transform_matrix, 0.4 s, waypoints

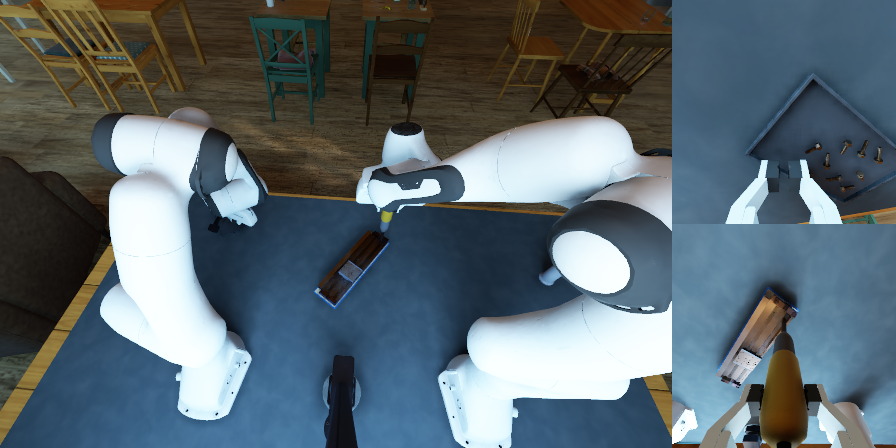R 477 -101 225, -1 0 -100, 3 -100 0, 35. L 526 446 30, -1 0 -100, 36 93 0, 8. Camera -87 7 904, 58 5 -81, 9 -100 0
right matrix: 0.999 0.032 -0.013 0.477 0.032 -0.999 -0.003 -0.101 -0.014 0.003 -1.000 0.225; gripper: 0.035
left matrix: -0.935 0.356 -0.005 0.526 0.356 0.935 0.001 0.446 0.005 -0.001 -1.000 0.030; gripper: 0.008

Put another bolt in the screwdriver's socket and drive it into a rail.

right matrix: 0.999 0.033 -0.011 0.476 0.033 -0.999 -0.001 -0.096 -0.011 0.001 -1.000 0.264; gripper: 0.000
left matrix: -0.664 0.748 0.002 0.531 0.748 0.664 -0.002 0.458 -0.002 0.000 -1.000 0.032; gripper: 0.009
